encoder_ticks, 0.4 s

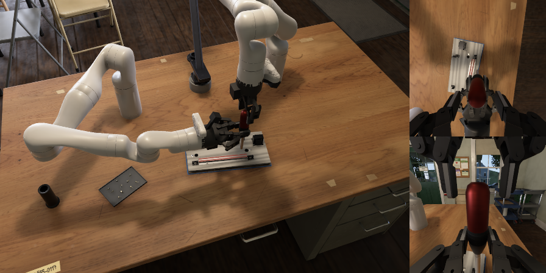R joints -41 93 -83 112 3 18 94, 471 -8 222, 0 100 -8, 100 0 0, 32. L joints 73 46 79 67 -45 98 -96, 472 2 304, 0 1 -100, 100 0 0, 61. Camera 1155 -357 1109, -60 20 -77, 31 95 0
1585,3103,1107,3321,2082,2256,3118,32,2873,2573,2949,2814,1530,3164,953,61

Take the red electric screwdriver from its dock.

1585,3103,1107,3322,2082,2256,3117,22,2887,2590,2937,2877,1521,3106,975,61
